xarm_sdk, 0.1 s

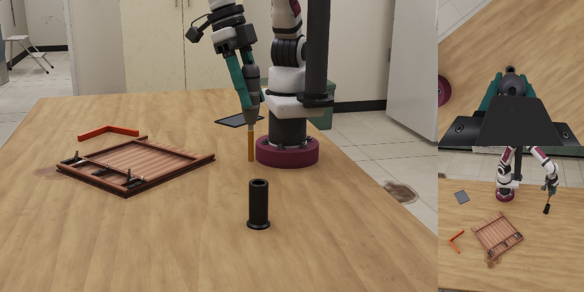R 168 352 1019, -26 24 -94, 69 73 0, 35. Camera 360 1285 1254, -13 -94 -33, -99 14 -2
arm.set_servo_cartesian([167.8, 351.7, 1018.6, -179.8, -20.6, 136.6])
arm.set_gripper_position(374)

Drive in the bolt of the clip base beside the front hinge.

arm.set_servo_cartesian([201.4, 318.5, 1027.5, -179.5, -20.1, 129.4])
arm.set_gripper_position(6)
